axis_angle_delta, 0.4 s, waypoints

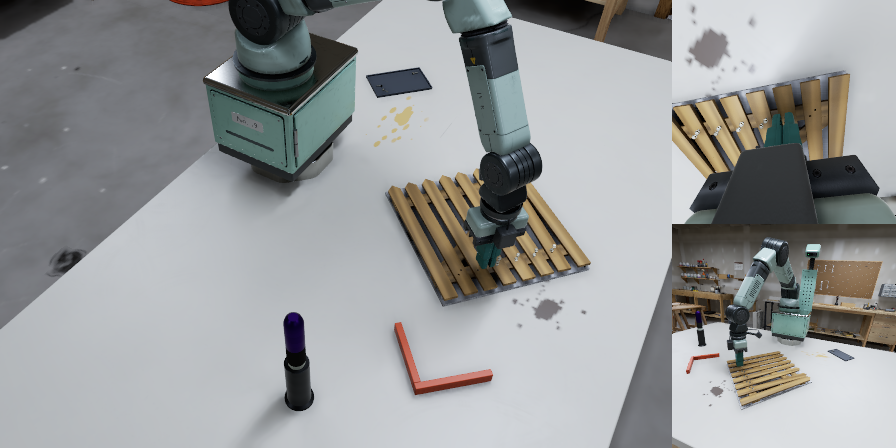R 511 -108 53, -1 0 -100, -67 -74 0, 5. Camera 681 -920 958, -36 59 -72, 85 52 0

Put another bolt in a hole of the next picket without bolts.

position: 0.0 0.0 -0.4; rotation: 0.63 -0.77 0.09 0.1; gripper: 0.5
